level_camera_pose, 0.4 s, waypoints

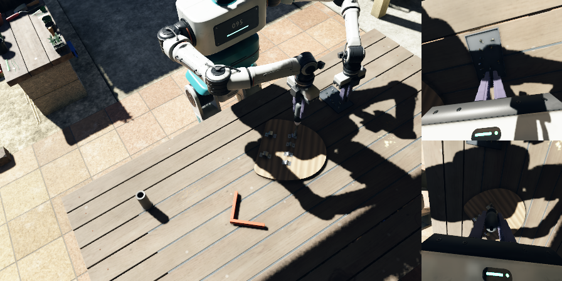R 225 1104 889, 0 100 0, 51 0 -86, 31. L 459 1246 1053, 2 100 -3, 90 0 44, 10. Base. Camera 1287, -10 81 57, 99 12 0
R556776472500600500551500414031 L615812513502600497590500544010 B500500500

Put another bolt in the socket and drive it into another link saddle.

R556776472500600500551500414022 L615812513502600497590500545010
